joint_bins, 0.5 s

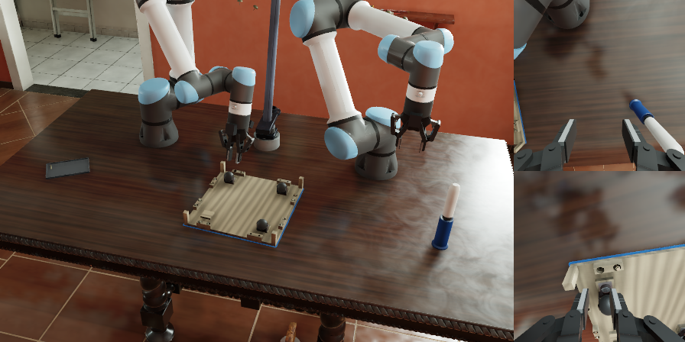R joints 54 -1 137 143 105 68, 237 -59 88, 28 -6 -96, 25 97 1, 26. L joints -46 -35 124 89 90 -51, 329 504 276, 0 0 -100, 9 100 0, 56. Camera 1724 401 1075, -80 -20 -56, -25 97 1

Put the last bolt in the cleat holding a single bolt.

62 93 147 102 95 127 76 128 128 128 128 128 128 166
